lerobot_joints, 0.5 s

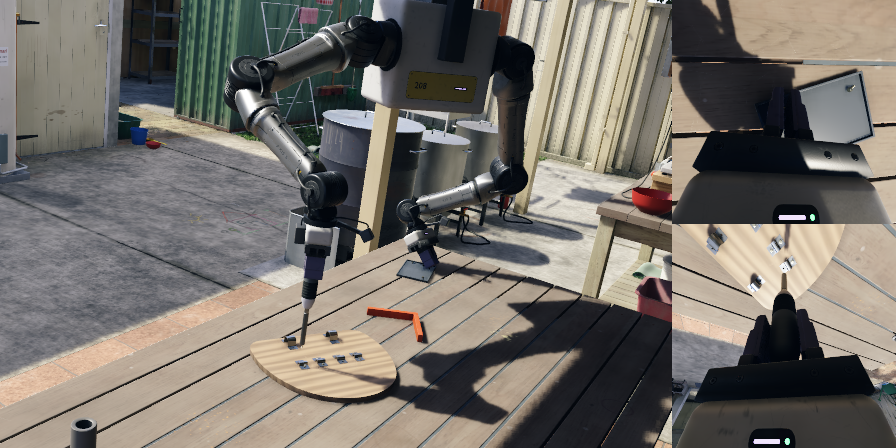R joints 54 65 -85 87 75 -62 -44, 464 -468 231, 0 -1 -100, 94 -35 0, 31. L joints -8 24 -108 84 -43 -98 -37, -44 153 25, 61 28 -74, 41 -91 0, 6. Torso joints 570. Base. Camera 1803 -1072 801, -86 41 -30, 39 91 13
{"right_j1.pos": 54.5, "right_j2.pos": 64.9, "right_j3.pos": -84.8, "right_j4.pos": 87.0, "right_j5.pos": 75.3, "right_j6.pos": -62.5, "right_j7.pos": -44.5, "right_grip.pos": 33, "left_j1.pos": -8.5, "left_j2.pos": 23.7, "left_j3.pos": -108.3, "left_j4.pos": 84.1, "left_j5.pos": -43.3, "left_j6.pos": -98.1, "left_j7.pos": -36.9, "left_grip.pos": 6, "t1.pos": 570.1, "forward.pos": 0.0, "left.pos": 0.0, "turn_left.pos": 0.0}

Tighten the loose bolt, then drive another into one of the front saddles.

{"right_j1.pos": 54.5, "right_j2.pos": 65.0, "right_j3.pos": -84.7, "right_j4.pos": 87.0, "right_j5.pos": 75.5, "right_j6.pos": -62.5, "right_j7.pos": -44.6, "right_grip.pos": 0, "left_j1.pos": -8.3, "left_j2.pos": 23.8, "left_j3.pos": -108.3, "left_j4.pos": 84.1, "left_j5.pos": -43.2, "left_j6.pos": -97.9, "left_j7.pos": -36.9, "left_grip.pos": 3, "t1.pos": 570.0, "forward.pos": 0.1, "left.pos": -0.2, "turn_left.pos": 0.0}
